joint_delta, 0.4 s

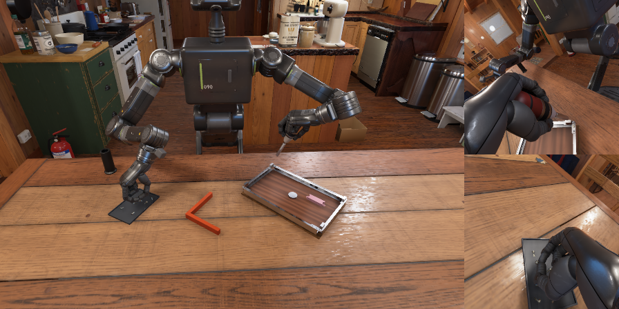R joints 33 36 -37 111 7 -102 97, 502 -274 34, 21 11 -97, 50 -87 1, 0, tips 18 39 106, 19 51 108, 6 45 63, -10 43 56, -22 42 51. L joints 49 55 -30 98 126 -105 -65, 352 252 193, -25 -24 -94, 33 89 -32, 26, tips 15 -24 124, 24 -65 125, 6 -65 125, -10 -44 56, -22 -42 51. Torso joints 250. Base. Camera 1194 1 658, -84 5 -54, 5 100 0

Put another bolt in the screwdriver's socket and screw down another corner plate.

R457565551573578621449500t502516490i503485488m500500500r500500500l501499501 L501500500500500500501485t503470489i498513496m500511496r500500500l500500500 B500500500
